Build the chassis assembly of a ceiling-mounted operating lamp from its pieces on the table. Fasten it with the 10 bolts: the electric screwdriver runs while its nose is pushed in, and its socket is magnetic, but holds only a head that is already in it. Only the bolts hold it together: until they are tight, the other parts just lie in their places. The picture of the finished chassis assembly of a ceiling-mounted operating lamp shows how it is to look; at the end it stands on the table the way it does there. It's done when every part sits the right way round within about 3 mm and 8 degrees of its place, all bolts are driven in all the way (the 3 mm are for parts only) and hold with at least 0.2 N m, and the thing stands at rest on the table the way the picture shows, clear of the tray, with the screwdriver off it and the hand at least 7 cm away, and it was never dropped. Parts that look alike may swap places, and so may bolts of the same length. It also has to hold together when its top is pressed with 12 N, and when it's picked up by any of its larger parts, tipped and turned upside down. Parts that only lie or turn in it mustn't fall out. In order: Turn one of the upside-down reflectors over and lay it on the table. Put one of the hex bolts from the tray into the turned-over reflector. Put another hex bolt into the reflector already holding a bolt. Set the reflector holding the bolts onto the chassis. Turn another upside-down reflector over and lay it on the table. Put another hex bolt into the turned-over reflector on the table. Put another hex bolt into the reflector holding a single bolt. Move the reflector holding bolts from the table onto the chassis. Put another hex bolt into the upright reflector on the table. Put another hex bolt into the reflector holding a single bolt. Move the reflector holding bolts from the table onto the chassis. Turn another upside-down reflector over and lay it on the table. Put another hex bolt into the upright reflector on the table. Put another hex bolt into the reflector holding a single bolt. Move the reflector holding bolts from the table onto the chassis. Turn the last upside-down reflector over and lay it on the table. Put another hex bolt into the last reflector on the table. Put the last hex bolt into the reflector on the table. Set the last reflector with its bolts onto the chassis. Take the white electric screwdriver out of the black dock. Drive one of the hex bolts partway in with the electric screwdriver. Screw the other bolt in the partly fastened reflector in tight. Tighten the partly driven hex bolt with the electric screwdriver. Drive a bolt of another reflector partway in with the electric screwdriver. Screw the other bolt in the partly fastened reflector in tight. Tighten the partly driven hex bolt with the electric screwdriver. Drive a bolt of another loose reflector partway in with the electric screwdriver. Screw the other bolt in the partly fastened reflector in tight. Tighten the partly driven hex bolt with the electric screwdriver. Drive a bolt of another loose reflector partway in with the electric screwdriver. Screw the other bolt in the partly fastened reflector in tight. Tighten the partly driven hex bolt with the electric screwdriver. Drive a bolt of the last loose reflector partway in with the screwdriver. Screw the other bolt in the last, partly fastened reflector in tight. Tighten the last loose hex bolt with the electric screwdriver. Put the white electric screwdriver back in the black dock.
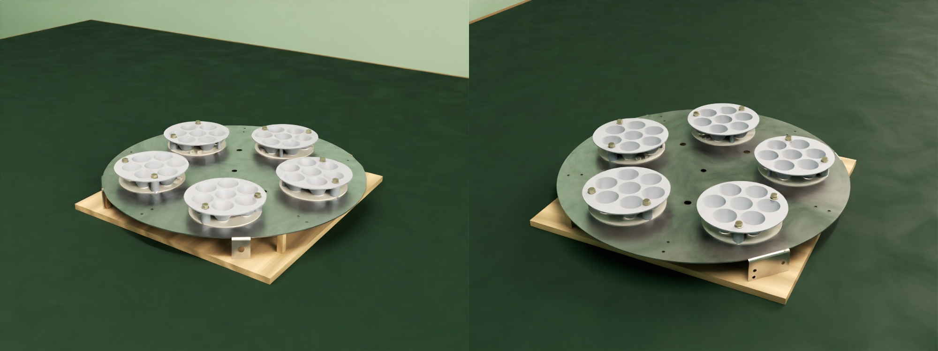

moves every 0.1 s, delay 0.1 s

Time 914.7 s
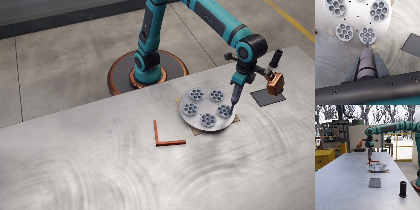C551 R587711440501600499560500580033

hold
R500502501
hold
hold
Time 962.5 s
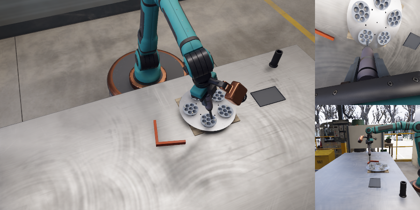C551 R555705425523597508559479578033

R506491504492499516500
R506494504493499514500
R504501503495499510500
R502505503497499507500
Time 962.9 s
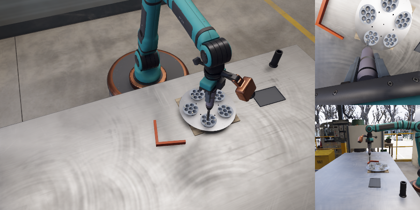C551 R557703426505600500560497580033

R500506502
R500504501499500501500
R499501501
R499500501
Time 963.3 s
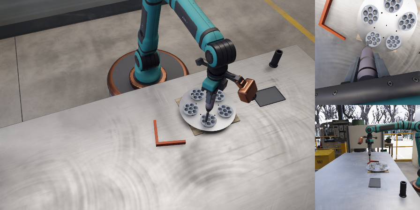C551 R557706426502600498560500580033

hold
hold
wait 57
R499499501
R499502501
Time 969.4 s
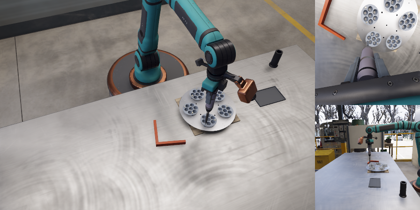C551 R557706426502600498560500580033

R499503501
R499502501
R499501501
R499500501
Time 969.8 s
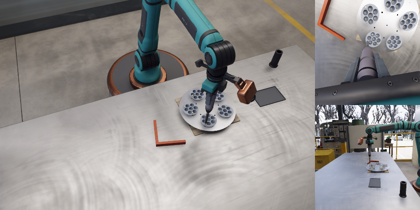C551 R557708426502600498560500580033

R499500501
R499500501
hold
hold
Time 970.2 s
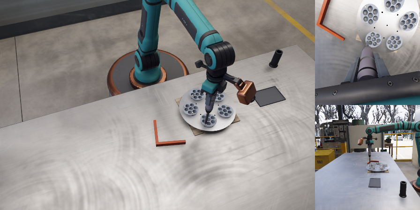C551 R557709426502600498560500580033

hold
hold
hold
hold
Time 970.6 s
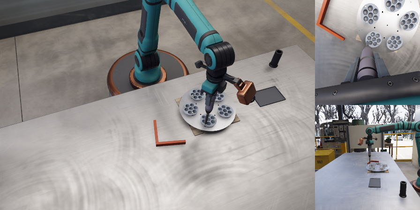C551 R557709426502600498560500580033

hold
hold
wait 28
R499499501
hold
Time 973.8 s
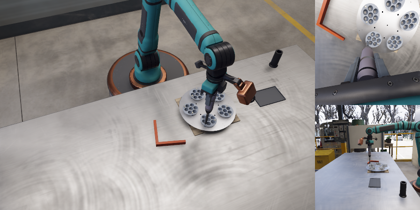C551 R557709426502600498560500580033

hold
R500499502
R502499502
hold
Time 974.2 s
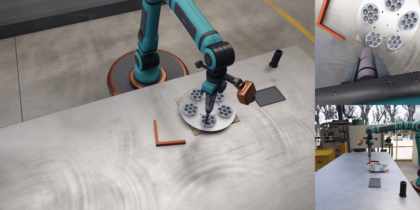C551 R557709426502600498560501580033

R500499503
R498499503
R497499503
R496499501
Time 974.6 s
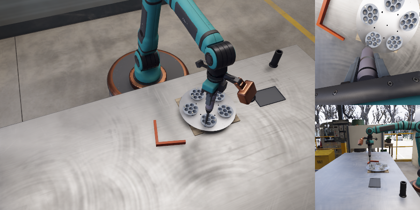C551 R558709427502600497560501580033

R496499500501500500500
R497499499
R499499498
R500499498
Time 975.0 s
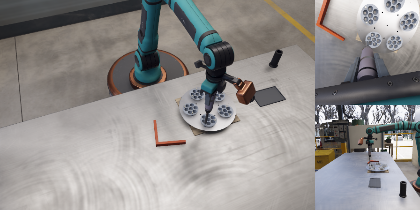C551 R557709426502600498560500580033

R501499499
R502499501
R502499502
R500500503
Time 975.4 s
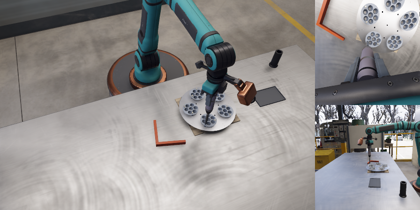C551 R558709426501600499560500580033

hold
R498501502
R498501501
hold
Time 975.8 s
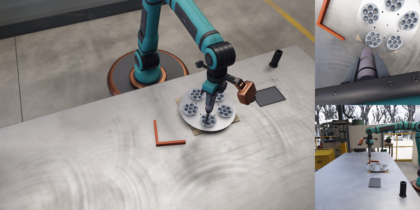C551 R557709426502600498560501580033

R499501501
hold
R499502501
hold
R499502501
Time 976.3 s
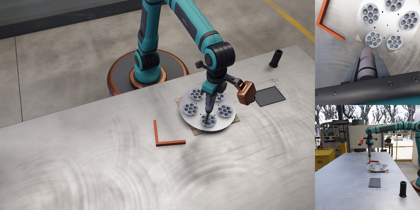C551 R557709426502600498560501580033

R499502502
R499503502
hold
R499503501
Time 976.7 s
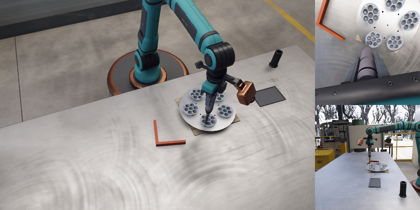C551 R557710426502600497560501580033

hold
hold
hold
hold
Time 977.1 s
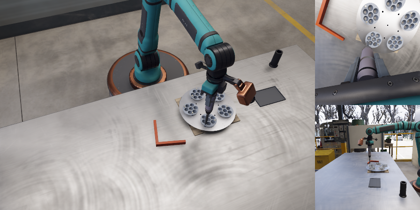C551 R557710426502600498560501580033

hold
hold
R499502501
hold
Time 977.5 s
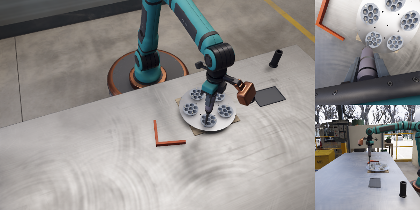C551 R557710426502600498560501580033

hold
R499503501
hold
hold
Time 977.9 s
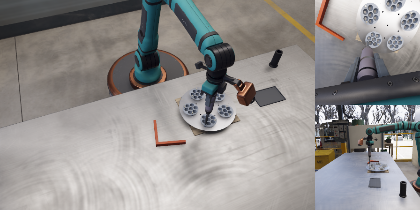C551 R557710426502600498560501580033

hold
hold
hold
R499502502
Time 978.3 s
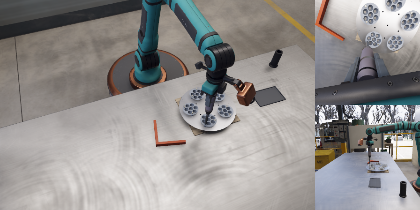C551 R557710426502600498560501580033

hold
hold
R499502501
hold
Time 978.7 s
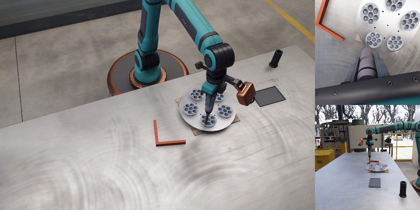C551 R557710426502600498560501580033

hold
R499502502
hold
R499502502
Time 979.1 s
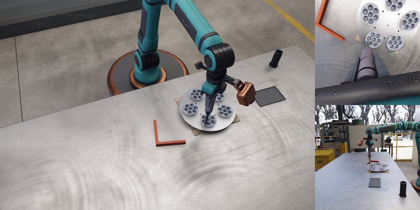C551 R557710426502600498560501580033

R499502501
R499503501
hold
hold
